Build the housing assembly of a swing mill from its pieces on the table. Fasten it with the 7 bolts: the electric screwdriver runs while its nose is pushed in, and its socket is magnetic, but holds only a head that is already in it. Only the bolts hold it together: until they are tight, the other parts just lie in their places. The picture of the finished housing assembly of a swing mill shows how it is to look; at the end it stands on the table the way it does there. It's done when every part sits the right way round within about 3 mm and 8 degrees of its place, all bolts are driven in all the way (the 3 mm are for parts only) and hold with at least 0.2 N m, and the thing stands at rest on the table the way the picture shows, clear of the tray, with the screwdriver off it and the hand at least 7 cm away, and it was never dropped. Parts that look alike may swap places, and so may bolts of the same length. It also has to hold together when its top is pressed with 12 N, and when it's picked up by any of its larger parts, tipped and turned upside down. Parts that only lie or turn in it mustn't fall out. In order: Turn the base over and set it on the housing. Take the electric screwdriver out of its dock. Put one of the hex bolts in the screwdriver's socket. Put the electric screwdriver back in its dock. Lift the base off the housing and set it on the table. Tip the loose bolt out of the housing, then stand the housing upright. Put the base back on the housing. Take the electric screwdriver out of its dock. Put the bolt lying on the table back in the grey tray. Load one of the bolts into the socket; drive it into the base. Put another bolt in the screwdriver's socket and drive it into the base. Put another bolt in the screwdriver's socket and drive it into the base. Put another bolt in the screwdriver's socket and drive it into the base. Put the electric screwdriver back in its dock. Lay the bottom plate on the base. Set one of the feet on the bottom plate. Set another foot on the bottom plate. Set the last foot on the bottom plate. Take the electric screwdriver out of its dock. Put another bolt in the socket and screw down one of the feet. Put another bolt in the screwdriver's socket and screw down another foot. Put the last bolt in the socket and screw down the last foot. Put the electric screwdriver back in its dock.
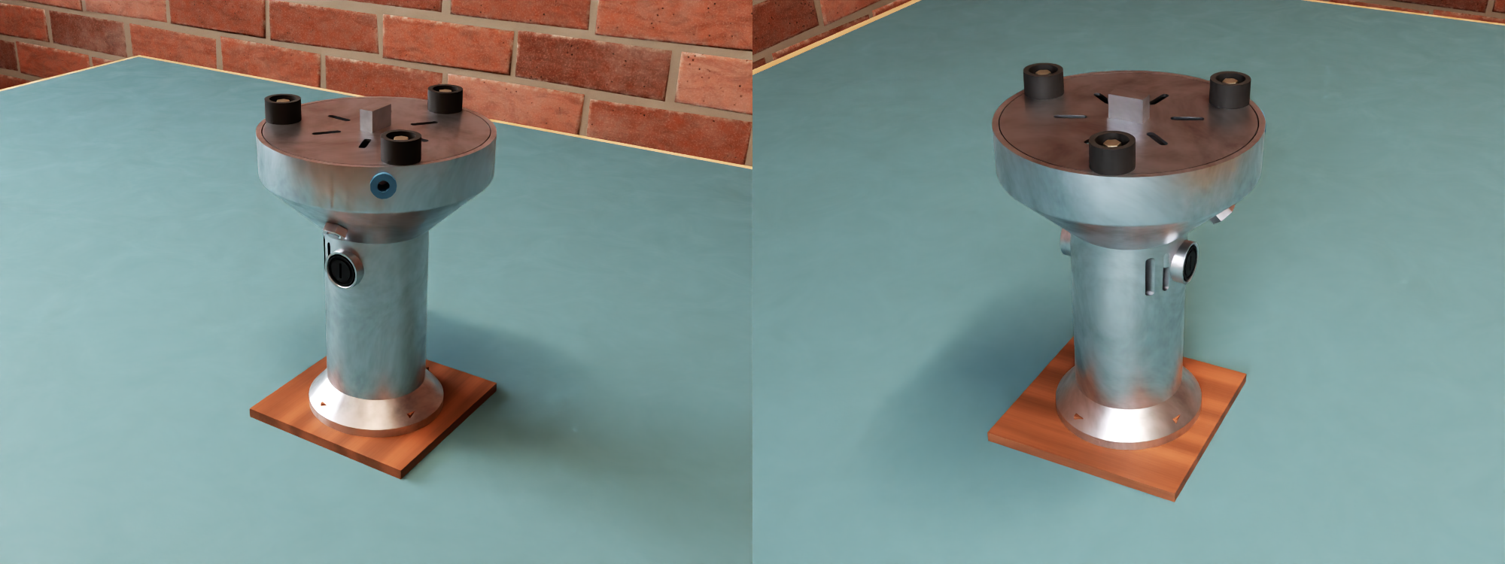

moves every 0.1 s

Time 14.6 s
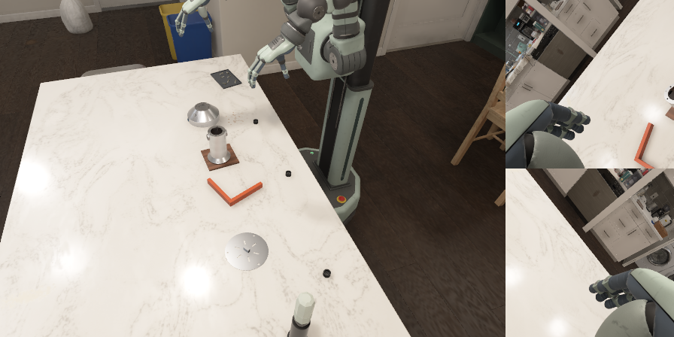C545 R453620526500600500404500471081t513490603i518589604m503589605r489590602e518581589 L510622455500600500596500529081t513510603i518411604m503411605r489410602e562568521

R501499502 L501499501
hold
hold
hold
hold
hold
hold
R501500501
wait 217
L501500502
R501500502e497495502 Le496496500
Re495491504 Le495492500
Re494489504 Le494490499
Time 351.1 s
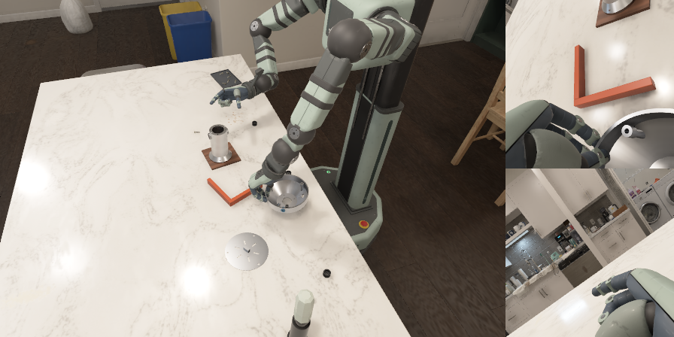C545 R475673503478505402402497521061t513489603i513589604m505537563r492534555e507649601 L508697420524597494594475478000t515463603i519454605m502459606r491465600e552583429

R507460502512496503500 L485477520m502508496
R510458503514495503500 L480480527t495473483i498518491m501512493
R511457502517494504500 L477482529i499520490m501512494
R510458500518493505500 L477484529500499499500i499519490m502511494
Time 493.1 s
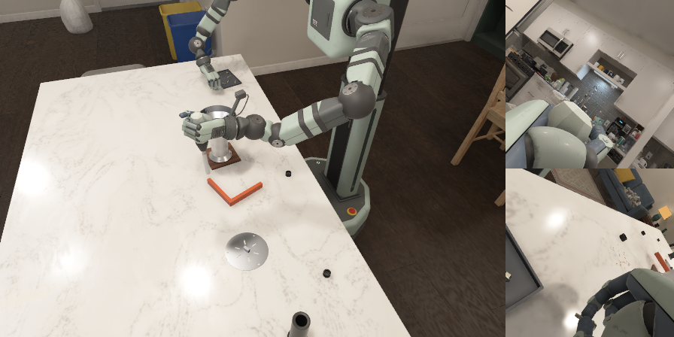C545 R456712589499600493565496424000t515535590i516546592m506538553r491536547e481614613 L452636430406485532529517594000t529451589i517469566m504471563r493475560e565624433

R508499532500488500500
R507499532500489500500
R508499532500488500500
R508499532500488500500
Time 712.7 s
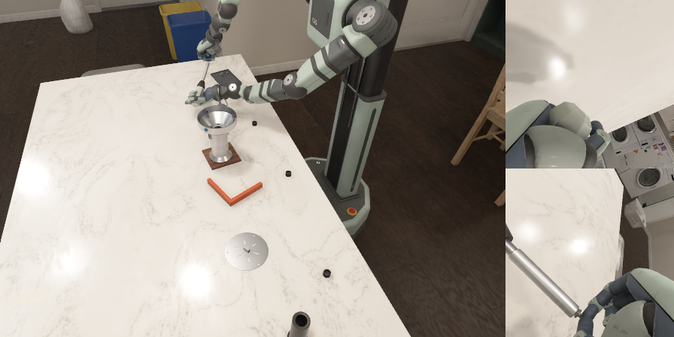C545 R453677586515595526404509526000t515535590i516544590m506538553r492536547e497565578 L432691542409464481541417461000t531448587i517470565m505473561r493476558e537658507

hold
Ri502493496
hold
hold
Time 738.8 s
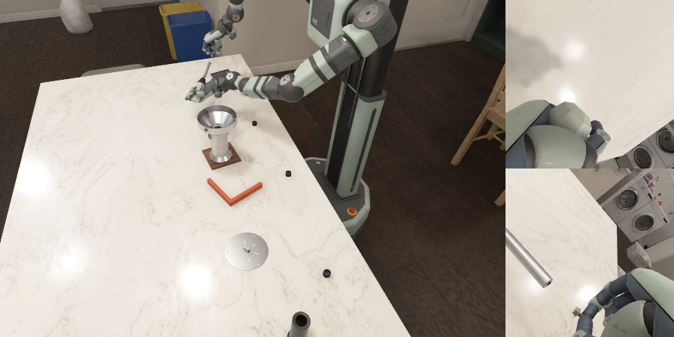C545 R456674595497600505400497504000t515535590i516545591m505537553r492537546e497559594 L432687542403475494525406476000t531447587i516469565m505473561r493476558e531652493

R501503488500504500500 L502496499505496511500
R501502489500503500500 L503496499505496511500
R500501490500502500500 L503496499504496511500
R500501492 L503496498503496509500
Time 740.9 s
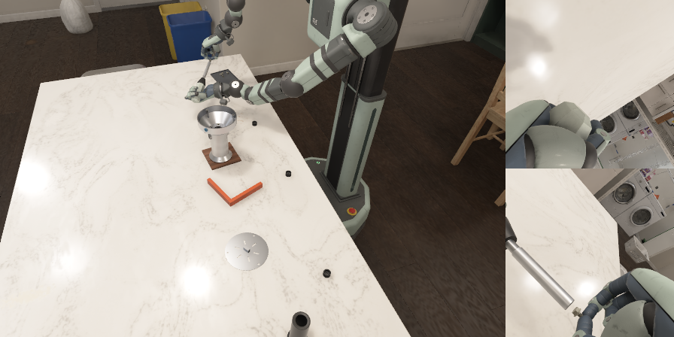C545 R455676588497600506400497509000t515535590i516545591m505537553r492537546e497561585 L433684541414452482551419472000t531447586i517470565m505473561r493476557e534656506

Li501494478
Li500494477
Li500494478
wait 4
Lr499490484
hold
Lt497490494
hold
Lm500490486
R502500498500500501500
R501500496
R501500495 Lt497490494
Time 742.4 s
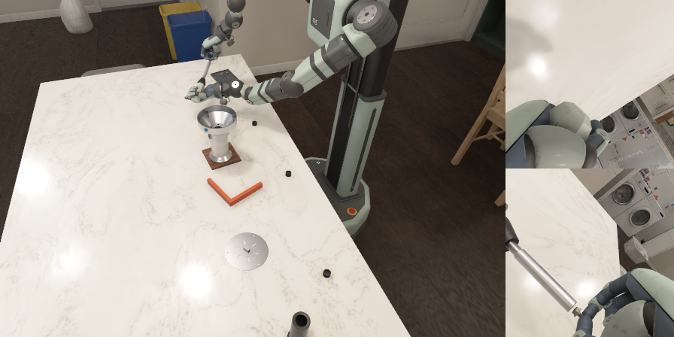C545 R455677587497600506400496509000t515535590i516545591m505537553r492537546e497562584 L433684541414452482551419472000t531447586i517470565m504473561r493476557e534656506

R501500496
R501500498
R500500499 L501498500
Rt502509495
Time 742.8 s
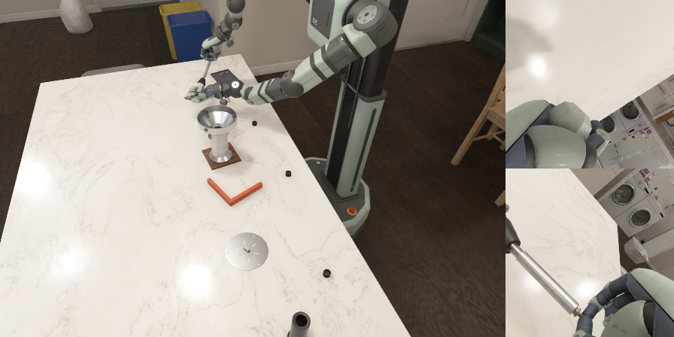C545 R455677586497600506400496509000t515535590i516545591m505537553r492537546e497562584 L433684541414452483551419472000t531447586i517469565m504473561r493476557e534656506

R500500500
R500501500500501498500
R501500500502503496500 Lm501490485
R501499500505503501500
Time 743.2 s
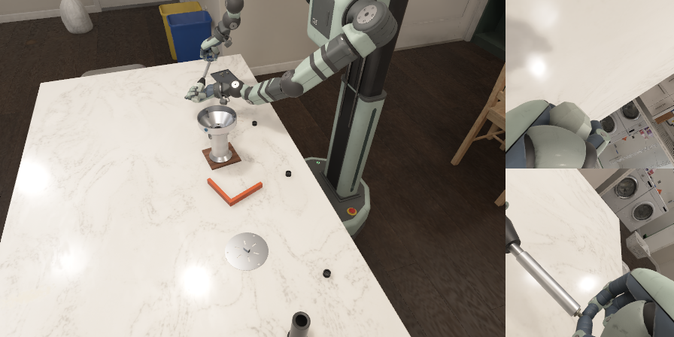C545 R454677586500600508401499512000t516535590i516545591m505537553r492537546e497562583 L433684541414452483551419472000t531447586i517469565m505473561r493476557e534656506

R501499499507503508500
R502499499508502511500
R503498499508502511500
R502498499506504502500
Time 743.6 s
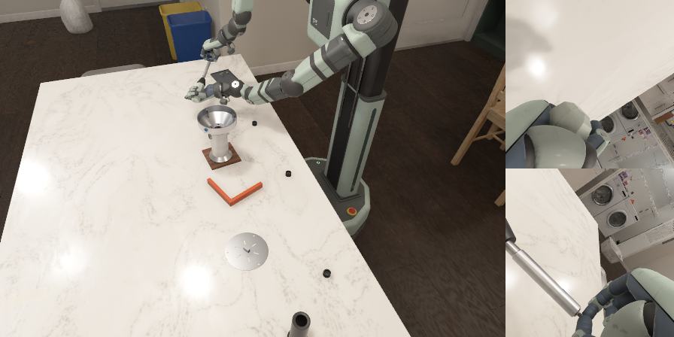C545 R454677586487597519402484514000t516535590i516545591m505537553r492537546e499568570 L433684541414452482551419473000t531447586i517470565m505473561r493476557e534656506

R501498499502507491500
R501499500499507485500
R501499500497506484500
R502499499498502494500
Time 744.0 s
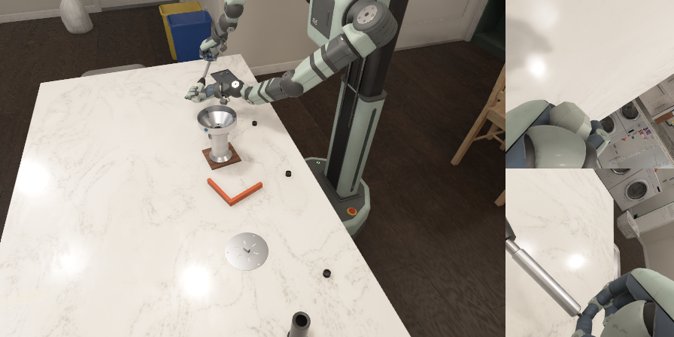C545 R455677586508598518403503524000t516535590i516545591m505537553r492537546e499564575 L433684541414452482551419473000t531447586i517469565m505473561r493476557e534656506

R503499498501497506500
R503498497502497508500
R502499498501499504500 Lm500490485
hold
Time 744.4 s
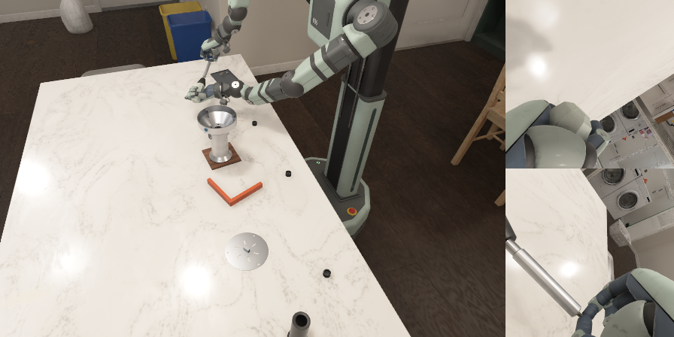C545 R455677586499598520402495521000t516535590i516545591m505537553r492537546e500565572 L433684541414452482551419472000t531447586i517469565m505473561r493476557e534656506

hold
R501499500
Ri503489491
Rt501509495
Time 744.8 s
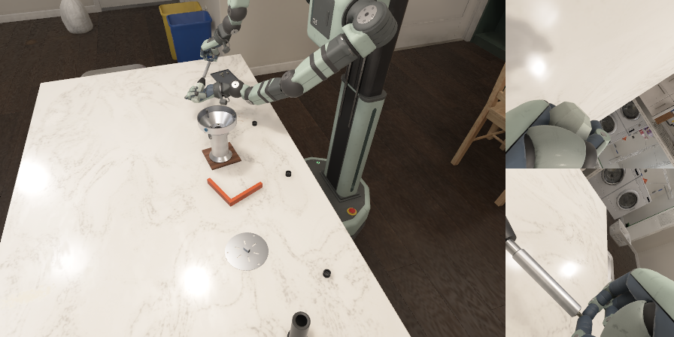C545 R455677586499598520402495521000t516535590i516545591m505537553r492537546e500565572 L433684541414452482551419472000t531447586i517469565m505473561r493476557e534656506

hold
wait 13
Rt500506497i501493495
Rt500501499i500499499
Rt500499500i500501500
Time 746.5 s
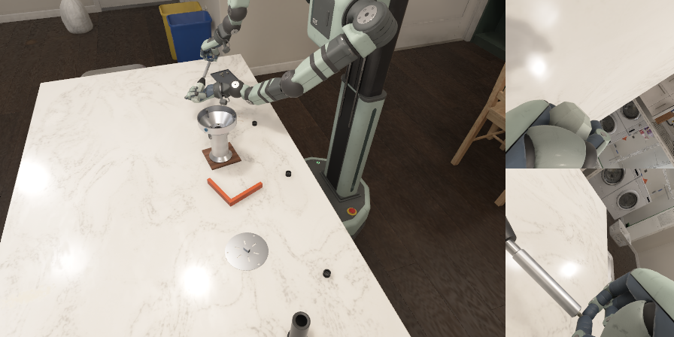C545 R455677586499598520402495521000t516535590i516545591m505537553r492537546e500565572 L433684541414452483551419472000t531447586i517469565m505473561r493476557e534656506

hold
Rt500499500i500501500
Rt500498500i500501500
Rt500495500i499504500
Rt500494500i499506500m500499504r500498503
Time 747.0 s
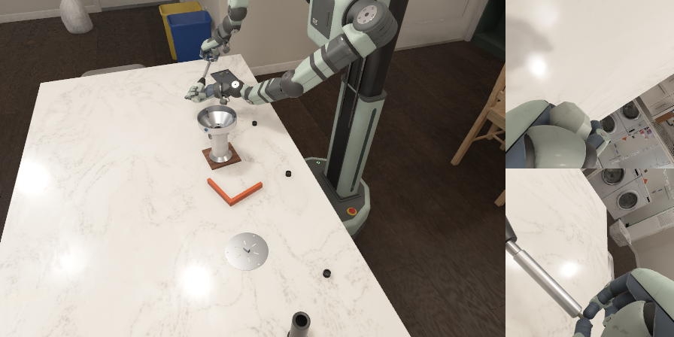C545 R455677586499598520402495521000t516531590i515548591m505537553r492537546e500565572 L433684541414452482551419472000t531447586i517469565m505473561r493476557e534656506

Rt499495500m500500505r500497505
Rm500500505r500498506
Rt499498500m500500505r500499505
Rm500500505r500500504
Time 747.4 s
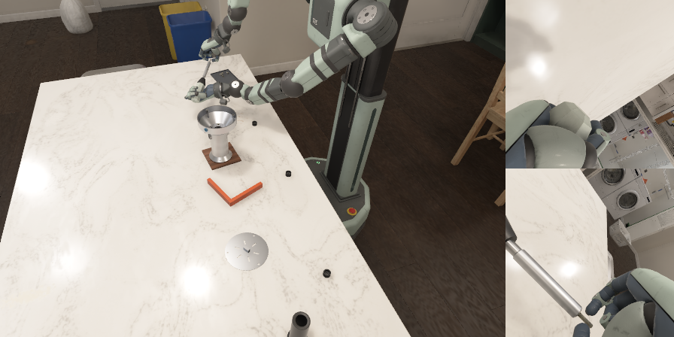C545 R455677586499598520402495521005t515527590i515553591m505537558r492534552e500565572 L433684541414452482551419472000t531447586i517469565m505473561r493476557e534656506

Rm500499503r500500503
Rm500500502
hold
hold
hold
hold
hold
hold
Lr500489483
hold
hold
hold
hold
hold
hold
hold
hold
hold
hold
hold
Lr499489484
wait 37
R502497499 L500499497
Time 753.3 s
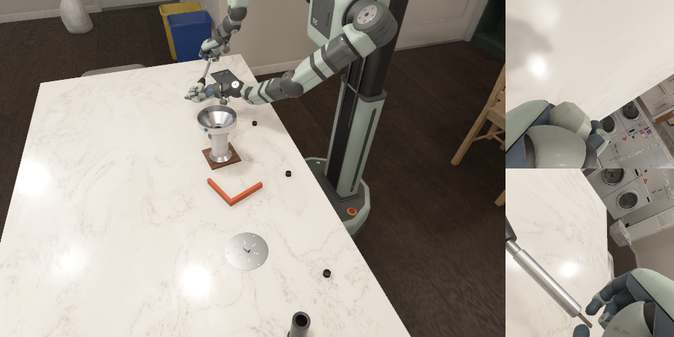C545 R455677586499598520402495521006t515526590i515553591m505537562r492534555e500565572 L433684541414452482551419472000t531447586i517469565m505473561r493476557e534656506

R502492498 L498499489
R501486498 L497495482500500500500
R502480498 L498487477497500501500
R505478493 L501476476494501503500
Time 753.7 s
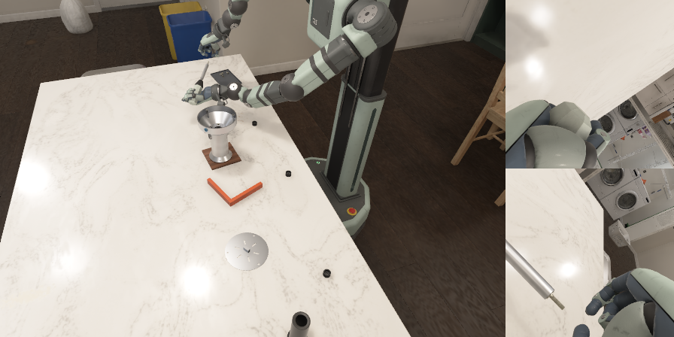C545 R455670585499598520402495521006t515526590i515553591m505537562r492534555e503560573 L432681533415450484552418475000t531447586i517469565m505473561r493476557e533655499

R510480483500499500500 L505463479490502505500
R514484475e516490493 L508453483487502506500
R515487471499498501500e511492497 L511451486485502506500
R515489470499497501500 L513453488484502507500
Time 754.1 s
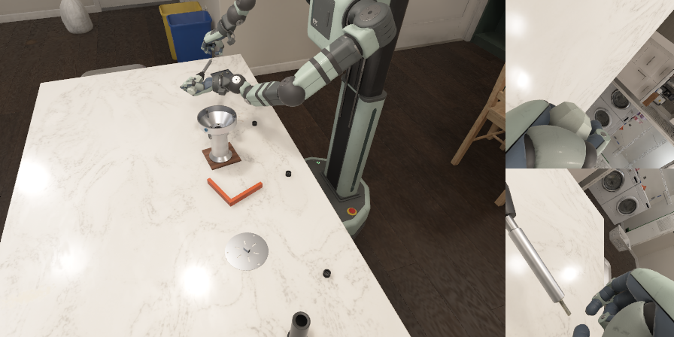C545 R460664574498598519402495518006t515526590i515553591m505537562r492534555e510555571 L436662526419441499559420490000t531447586i517470565m505473561r493476557e531648481

R515490470498497500500e507495496 L511453488482502508500
R515491469498496500500e503497501 L510452485481503509500
R514491469498495501500 L509452483480503509500m500491484
R515491468497494501500e503498499 L509453481479503510500
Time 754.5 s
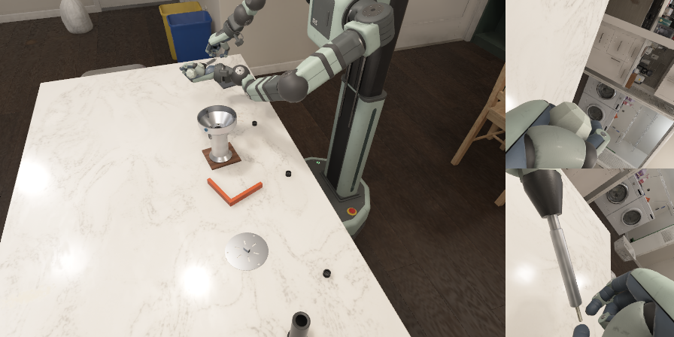C545 R466660562497599516401494513006t515526590i515553591m505537562r492534555e514552569 L439643521427434519568427509000t531447586i517470565m505473561r493476557e529635467

R516491469496493501500 L510454478478503510500
R516491470496493501500e506497499 L511456476477503511500
R516490470496492501500 L512460476476504511500
R515490469495491501500e501498503 L513464477475504511500
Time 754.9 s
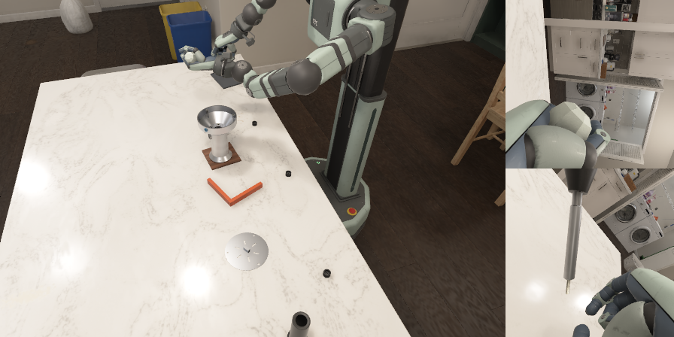C545 R472656547494599510400494502006t515526590i515553591m505537562r492534555e517550569 L444625511439435546579446528000t531447586i517470565m504473561r493476557e534619453

R515489469495490501500e497498505 L512469479476503511500
R515489470495489501500 L511474481476503511500
R514490470494488501500 L512478481475504511500m500490485
R514491471493488501500 L513482481475504511500
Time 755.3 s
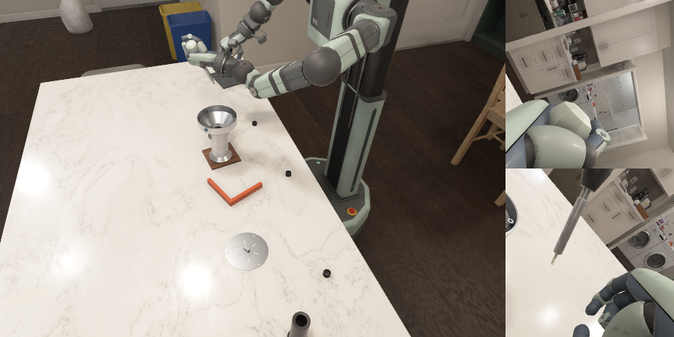C545 R479652531491600499402491483006t515526590i515553591m505537562r492534555e519549570 L451613502454451574589477540000t531447586i517470565m504473561r493476557e542606443

R514491471493488502500 L513486480475503511500
R514491472493487502500 L512493481475503510500m501490485
R513492475494487502500 L511504482476504510500
R512493479494488501500 L509515487480503509500
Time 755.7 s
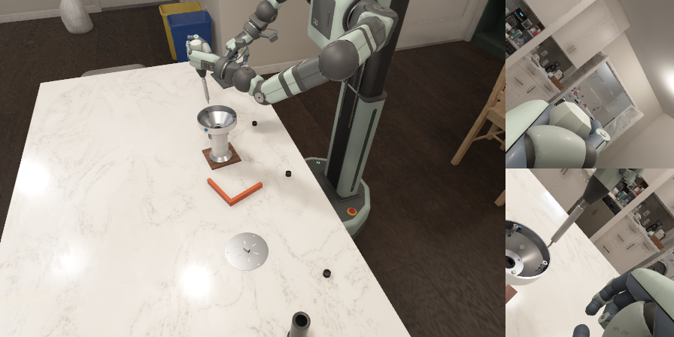C545 R485648518490599488407486466006t515526590i515553591m505537562r492534555e520548570 L456614493464475590592507539000t531447586i517470565m505473561r493476557e550600438

R511494482494490501500 L505526494489502505500
R510494485495491501500 L501530499496501501500
R508495487496492501500 L500527502499500500500
R506496489496494501500 L501521502
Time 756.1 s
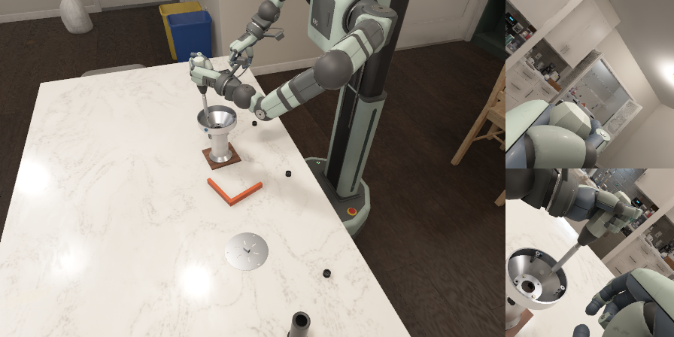C545 R488646511490598481412483456006t515526590i515553591m505537562r492534555e520548571 L457625492466480592592512537000t531447586i517469565m505473561r493476557e548606439

R505497492497495501500 L502515501499500500500
R504497495498496500500 L502509501
L501503501
L501500502
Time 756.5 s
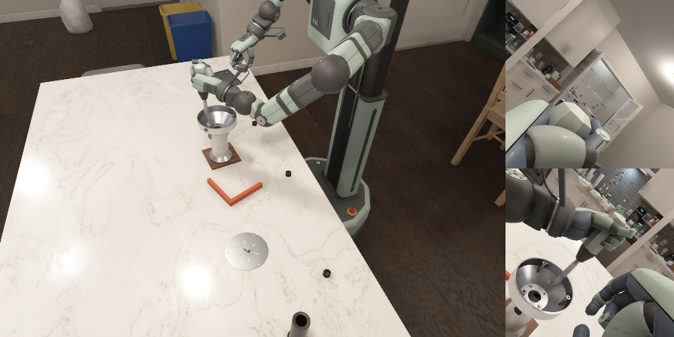C545 R489645508491597477415481452006t515526590i515553591m505537562r492534555e519548572 L457630492466480592592512537000t531447586i517469565m505473561r493476557e547609439

hold
hold
Lm500490486
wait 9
Lr499489485
hold
hold
hold
hold
hold
hold
hold
L502499502
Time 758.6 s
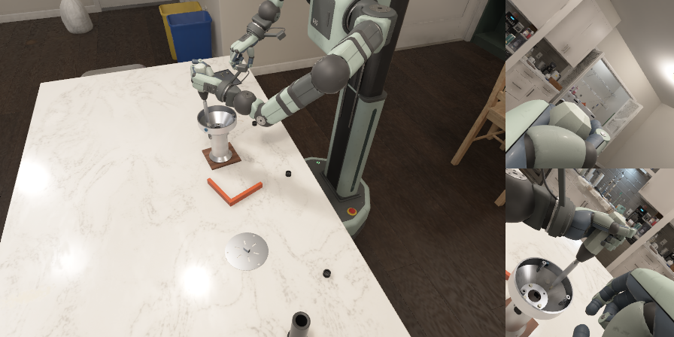C545 R489645508491597477414481452006t515526590i515553591m505537562r492534555e519548572 L457630492466480592592512537000t531447586i517469565m505473561r493476557e547609439

L504500501499500501500
L505501501
L505501502r500489484
L504501503
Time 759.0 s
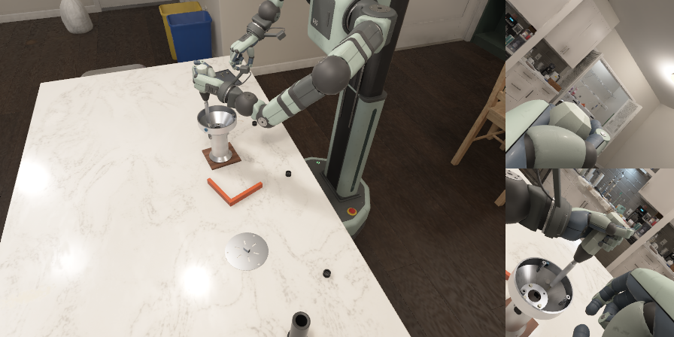C545 R489645508491597477414481452006t515526590i515553591m505537562r492534555e519548572 L458631492466480592592513537000t531447586i517469565m505473561r493476557e548610439

L503501503
L503502502499500501500
L502503501
hold
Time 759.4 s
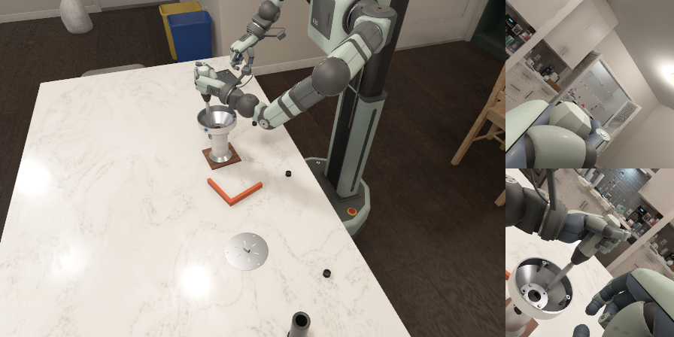C545 R489645508491597477414481452006t515526590i515553591m505537562r492534555e519548572 L459633492466480592592514537000t531447586i517469565m505473561r493476557e547611439

L501499502
hold
hold
hold
hold
hold
Lr499489484
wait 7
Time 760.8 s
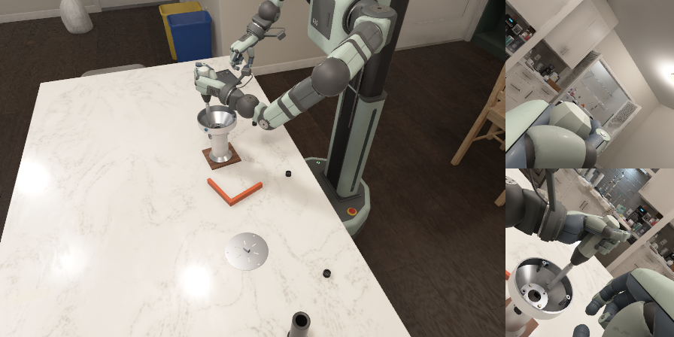C545 R489645508491597477414481452006t515526590i515553591m505537562r492534555e519548572 L459633492466480592592514537000t531447586i517469565m505473561r493476557e547611439

Lm501490486
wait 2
L502499503
hold
L502498503
hold
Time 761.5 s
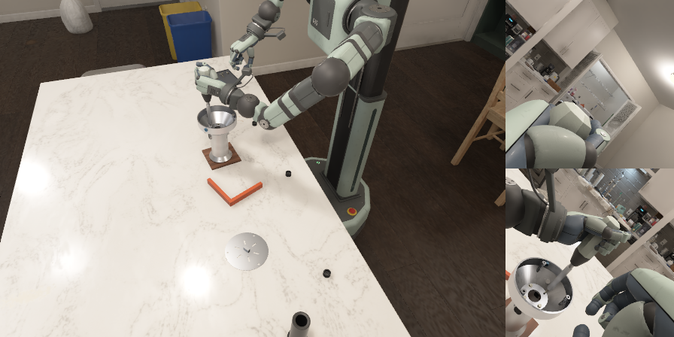C545 R489645508491597477414481452006t515526590i515553591m505537562r492534555e519548572 L460633493466480592592514537000t531447586i517469565m505473561r493476557e547611439

L501499502
L501501502
L501501502
L501500502
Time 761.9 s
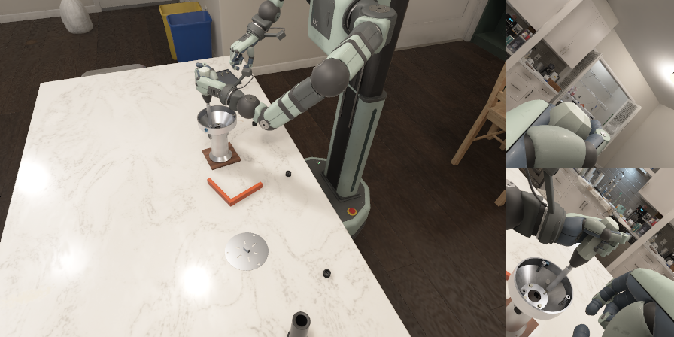C545 R489645508491597477414481452006t515526590i515553591m505537562r492534555e519548572 L460634493466480592592514537000t531447586i517469565m505473561r493476557e547612439

L501500502m500490485
L501500501
L501498502
hold
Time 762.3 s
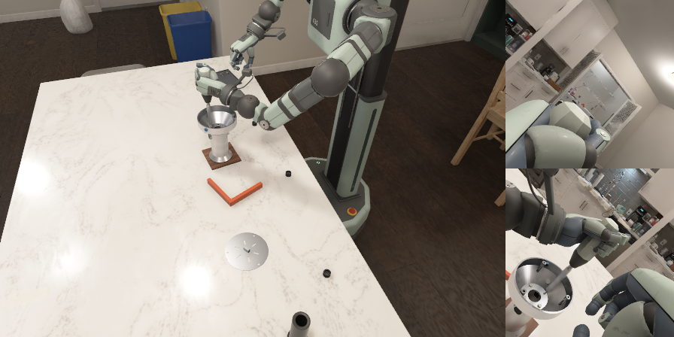C545 R489645508491597477414481452006t515526590i515553591m505537562r492534555e519548572 L460634493466480592592514537000t531447586i517469565m505473561r493476557e547612439

hold
L501499501
hold
hold
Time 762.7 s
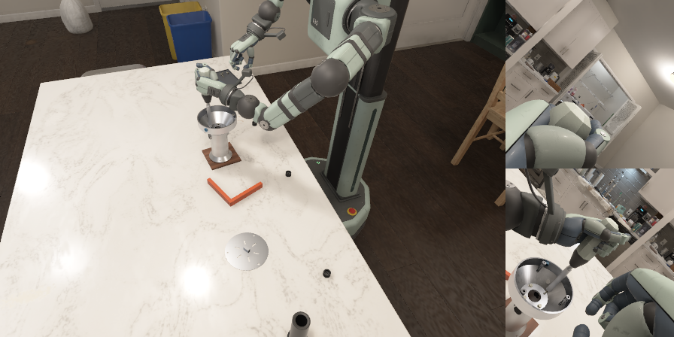C545 R489645508491597477414481452006t515526590i515553591m505537562r492534555e519548572 L460634493466480592592514537000t531447586i517469565m505473561r493476557e547612439

hold
hold
hold
hold
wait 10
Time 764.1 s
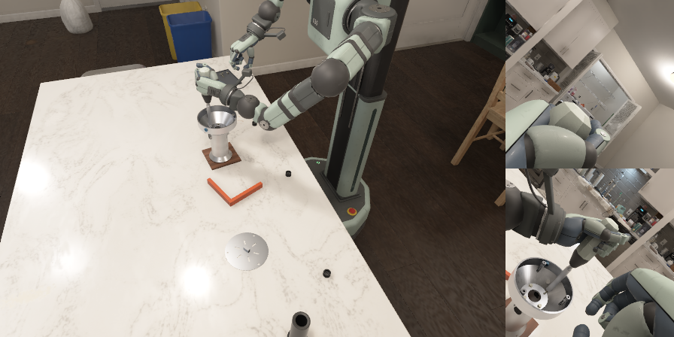C545 R489645508491597477414481452006t515526590i515553591m505537562r492534555e519548572 L460634493466480592592514537000t531447586i517469565m505473561r493476557e547612439

L501498501
L501498500
L501499500
Lr499490484
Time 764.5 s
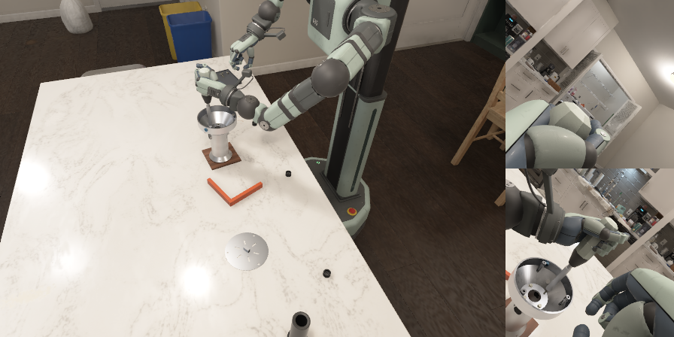C545 R489645508491597477414481452006t515526590i515553591m505537562r492534555e519548572 L460634492466480592592514537000t531447586i517469565m505473561r493476557e547612439

L501499501
hold
hold
hold
L501499502
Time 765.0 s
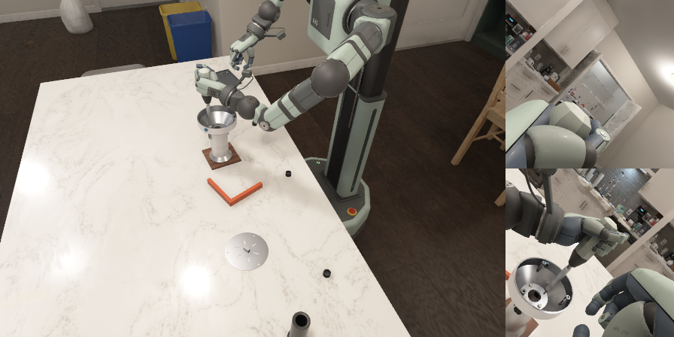C545 R489645508491597477414481452006t515526590i515553591m505537562r492534555e519548572 L460634492466480592592514537000t531447586i517469565m505473561r492476557e547612439

L501499503
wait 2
L501499502
hold
L502500501
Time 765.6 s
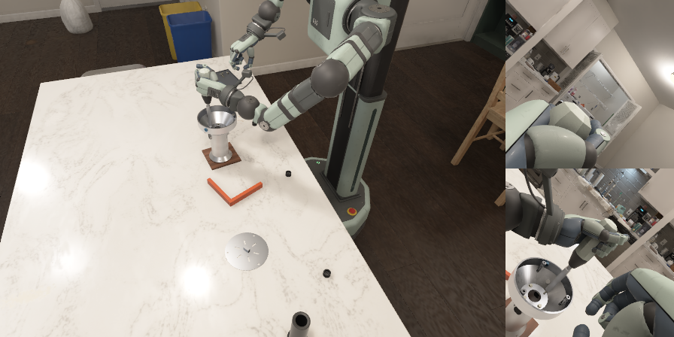C545 R489645508491597477414481452006t515526590i515553591m505537562r492534555e519548572 L460634492466480592592514537000t531447586i517469565m505473561r492476557e547612439

L502500501
hold
L501499502
L501500502
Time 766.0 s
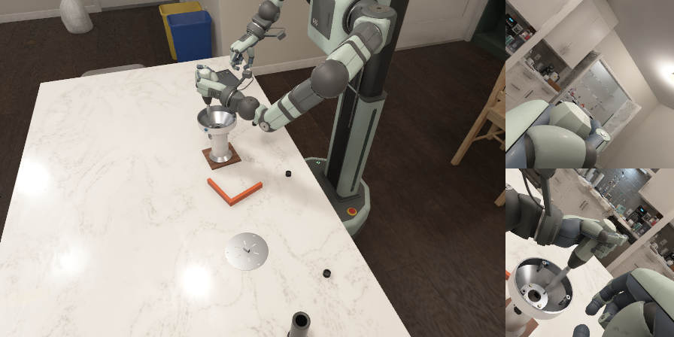C545 R489645508491597477414481452006t515526590i515553591m505537562r492534555e519548572 L460635492466480592592514537000t531447586i517469565m505473561r492476557e547613440

hold
L500499502499500499500
L500499501
hold
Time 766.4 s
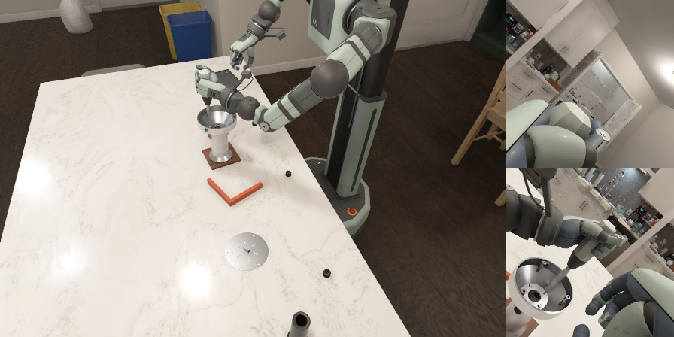C545 R489645508491597477414481452006t515526590i515553591m505537562r492534555e519548572 L459635492466480592592513537000t531447586i517469565m505473561r492476557e547613440

L501500502
hold
L501499501
L501499501
hold
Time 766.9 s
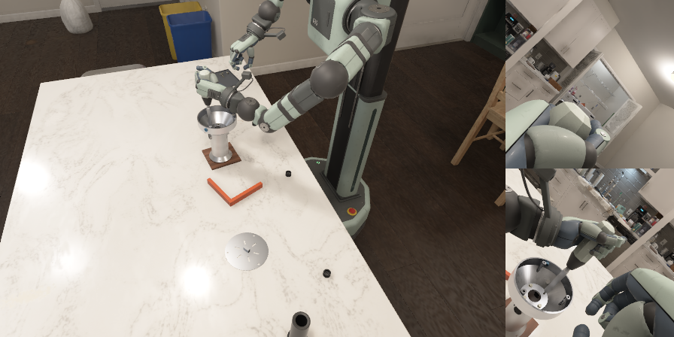C545 R489645508491597477414481452006t515526590i515553591m505537562r492534555e519548572 L459636492466480592592513537000t531447586i517469565m505473561r492476557e547613440

L501500502r500489484
hold
hold
L501499502
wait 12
Lr499490483
hold
hold
hold
hold
L501499501
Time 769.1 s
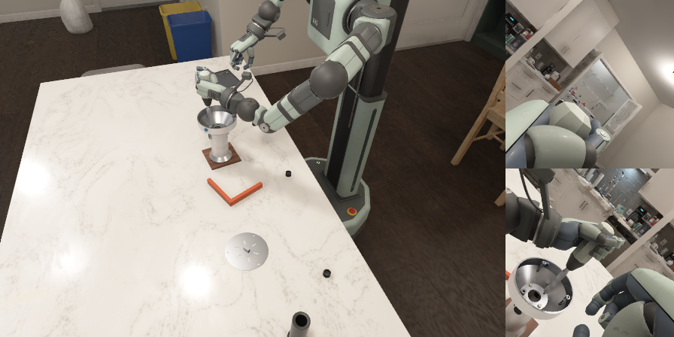C545 R489645508491597477414481452006t515526590i515553591m505537562r492534555e519548572 L459636492466480592592513537000t531447586i517469565m505473561r493476557e547614440

L501502501
L501504501
L501506502
L500506502
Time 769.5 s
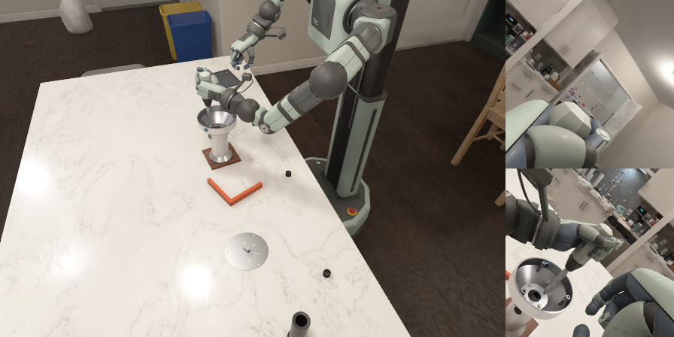C545 R490645508491597477414481452006t515526590i515553591m505537562r492534555e519548572 L460637493466480592592514537000t531447586i517469565m505473561r493476557e546614440

L500505501
hold
L501505500
hold
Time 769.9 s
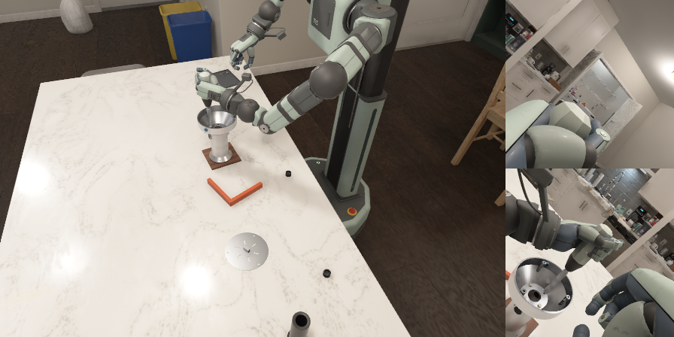C545 R490645508491597477414481452006t515526590i515553591m505537562r492534555e518548572 L459637493466480592592514537000t531447586i517469565m505473561r493476557e546614440

L501506501r500489484
hold
hold
hold
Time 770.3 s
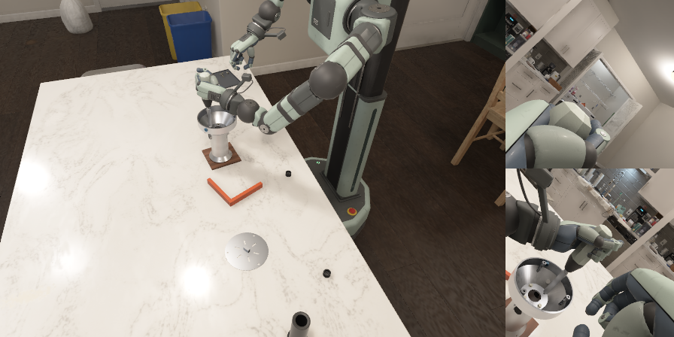C545 R490645508491597477414481452006t515526590i515553591m505537562r492534555e519548572 L459638493466481592592514537000t531447586i517469565m505473561r493476557e546615440

hold
L501505500
hold
L501506501r499489484
